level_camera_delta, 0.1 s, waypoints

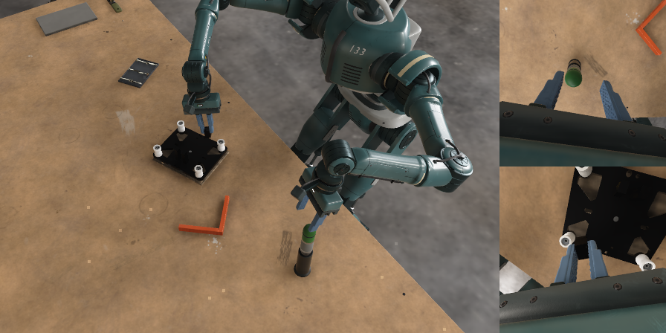R -137 1140 1058, 11 98 -18, -99 12 6, 18. L 139 992 633, -23 97 -8, -38 -1 93, 56. Base. Camera 1256, 0 78 62, 100 0 0

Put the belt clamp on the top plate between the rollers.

R480510530516537504492 L506504490497492501500 B501500500
